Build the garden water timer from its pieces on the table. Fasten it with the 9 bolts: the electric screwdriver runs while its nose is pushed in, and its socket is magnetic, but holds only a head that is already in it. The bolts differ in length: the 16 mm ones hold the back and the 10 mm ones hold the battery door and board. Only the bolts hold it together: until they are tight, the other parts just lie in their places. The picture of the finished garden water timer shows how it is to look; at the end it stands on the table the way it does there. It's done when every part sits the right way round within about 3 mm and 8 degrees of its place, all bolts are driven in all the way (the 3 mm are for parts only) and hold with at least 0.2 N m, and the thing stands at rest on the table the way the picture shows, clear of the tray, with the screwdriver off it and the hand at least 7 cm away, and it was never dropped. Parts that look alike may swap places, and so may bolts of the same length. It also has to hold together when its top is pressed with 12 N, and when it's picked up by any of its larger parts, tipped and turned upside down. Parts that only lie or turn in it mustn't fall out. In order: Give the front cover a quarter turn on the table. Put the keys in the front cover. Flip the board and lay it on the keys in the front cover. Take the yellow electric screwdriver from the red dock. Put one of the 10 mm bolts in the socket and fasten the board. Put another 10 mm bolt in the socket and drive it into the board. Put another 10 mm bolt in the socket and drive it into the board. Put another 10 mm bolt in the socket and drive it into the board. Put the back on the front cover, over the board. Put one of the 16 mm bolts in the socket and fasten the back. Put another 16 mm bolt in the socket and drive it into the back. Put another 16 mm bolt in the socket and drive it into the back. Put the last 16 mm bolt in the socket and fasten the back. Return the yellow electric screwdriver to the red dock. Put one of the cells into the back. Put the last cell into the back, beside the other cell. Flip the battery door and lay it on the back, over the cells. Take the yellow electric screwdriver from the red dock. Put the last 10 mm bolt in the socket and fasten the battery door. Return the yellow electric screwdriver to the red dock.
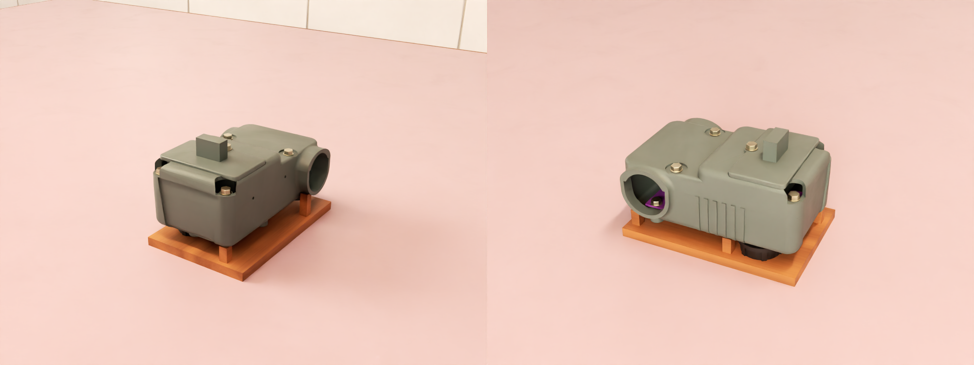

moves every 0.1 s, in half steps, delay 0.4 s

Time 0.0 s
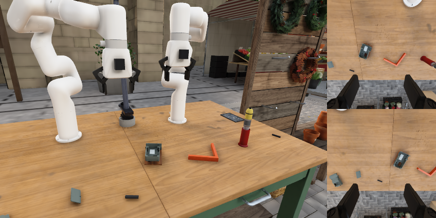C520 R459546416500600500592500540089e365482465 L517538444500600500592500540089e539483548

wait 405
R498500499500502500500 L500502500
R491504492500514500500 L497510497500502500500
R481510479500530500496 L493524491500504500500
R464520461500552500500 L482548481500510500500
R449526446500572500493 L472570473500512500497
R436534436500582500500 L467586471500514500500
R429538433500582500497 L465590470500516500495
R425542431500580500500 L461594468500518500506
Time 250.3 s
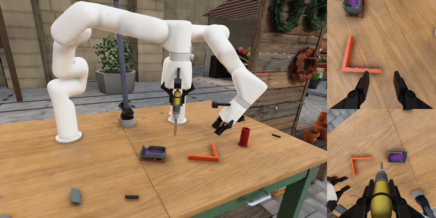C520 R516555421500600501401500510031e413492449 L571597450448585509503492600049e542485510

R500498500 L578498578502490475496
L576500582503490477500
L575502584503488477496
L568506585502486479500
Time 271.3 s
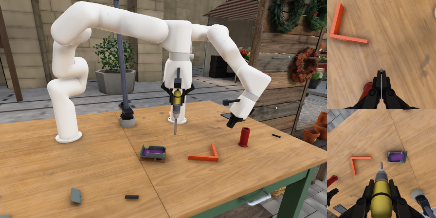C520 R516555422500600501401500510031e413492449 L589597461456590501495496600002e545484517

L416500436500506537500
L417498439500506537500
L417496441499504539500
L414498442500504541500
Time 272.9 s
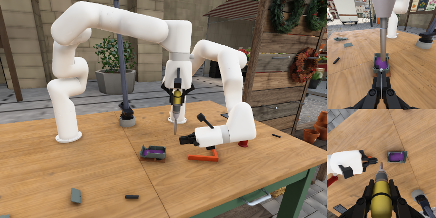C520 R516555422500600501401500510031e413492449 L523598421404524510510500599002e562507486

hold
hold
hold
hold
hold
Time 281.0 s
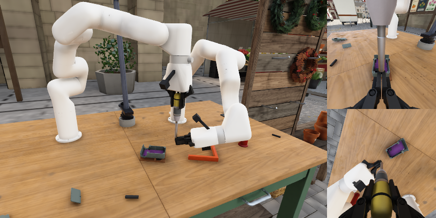C520 R516558421501600500422500563031e413492450 L519599421404524510510500599002e561507485

R502498501498462499500
R502498501497460501500
R500498500500460500500
R501498498500462500500
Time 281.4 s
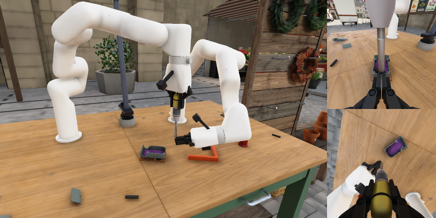C520 R516558421501600501425500567031e413492450 L519599421403524510510500599002e561507485

R502498501500462500500
R502498501500462500500
R500498500500462500500
R500498500500460500500
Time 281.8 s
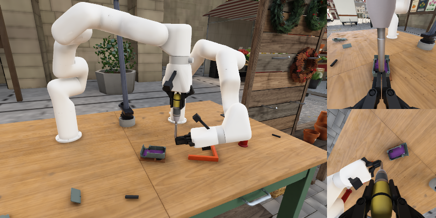C520 R516558421501600501409500542031e413492450 L519599421403524510510500599002e561507485

R499498502498462499500
R498498499500462500500
R498498499500462500500
R500498500500462500500
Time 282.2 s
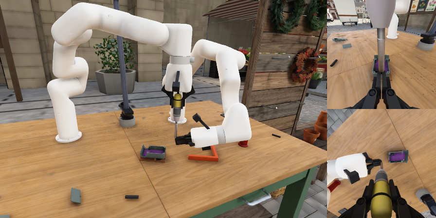C520 R516558421500600501401500515031e413493449 L520599421403524510510500599002e561507486

R499498502500462500500
R500500500500472500500
R500500500502496501500
R499498502499512502500
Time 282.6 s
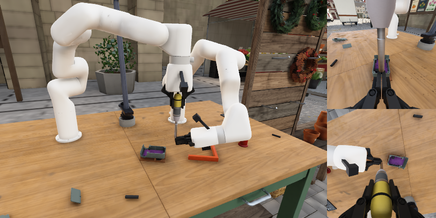C520 R516558421500600501401500486031e413493448 L519599421403524510510500599002e561507485

R499498502499516502500
R500498500500512500500
hold
R500498500500502500500
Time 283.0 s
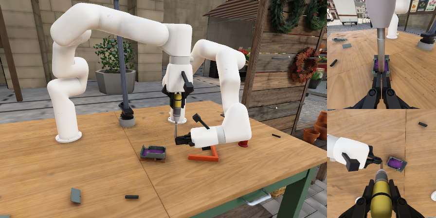C520 R516558421500600501404500474031e413493448 L519599421403524510510500599002e561507485

hold
hold
hold
hold
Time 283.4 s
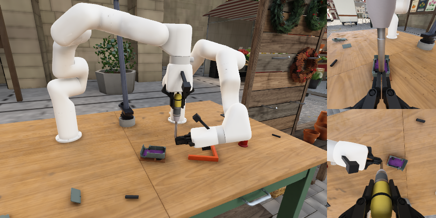C520 R516558421500600501402500480031e413493448 L520599421403524510510500599002e561507485

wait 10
L500500500500500500518
hold
hold
hold
hold
hold
hold
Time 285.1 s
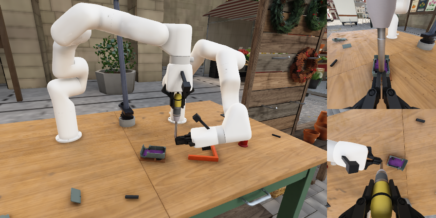C520 R516558421500600501402500480031e413493448 L520599421403524510510500599008e561507485

hold
L500500500500500500517
L503508499
L509518499500500500536
R490502502500504500500 L504528500499500497500
R477504508500510500500 L492534499500498496528
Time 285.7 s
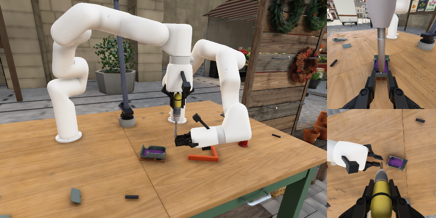C520 R516558421500600501402500480031e413493448 L520599421403524510510500599024e561507485

R465508511500516500500 L469534502499500493500
R456512516500518500500 L456534507499500491518
R449520518500520500500 L448530506498500490500
R448524519500520500500 L446532505498500490500
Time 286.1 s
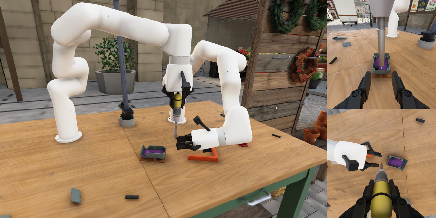C520 R515558421500600501402500481031e412492448 L521602421404525510510500599049e562509484

R452528516500518500500 L455526505499500491500
R454532515500518500500 L460518507501500494500
R461532514499516502500 L461516510
R471524512500512500500 L456514512501500503505e484502491
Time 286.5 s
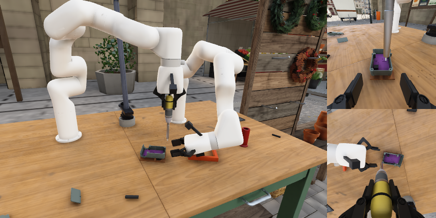C520 R507562424500600501400500494031e404487453 L512609421405530510510500599076e559509482

R482514507502506501500 L456514512
R493504501 L468508504
L486504496
L490502502499500502496
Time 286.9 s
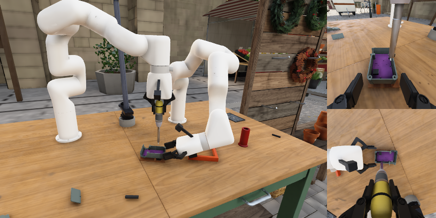C520 R497568428500600500400500507031e397484457 L505613421407536509510500600076e555507482

hold
L503500499
hold
L500500500499500502460
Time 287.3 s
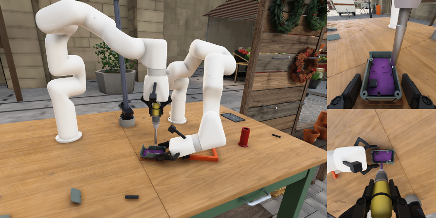C520 R495570428500600501401500510031e396484458 L498615423407535510510499599081e553508480

L500500500500500500460
L500500500500500500460
L500500500500500500460
L500500500500500500490
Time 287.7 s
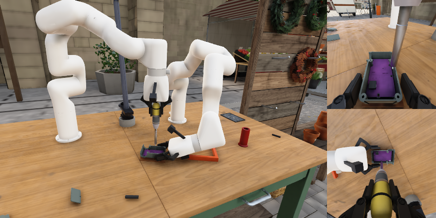C520 R495570428500600501401500510031e396484458 L498615423407535509510500600078e553508480

L500500500500500500490
L500500500500500500490
hold
hold
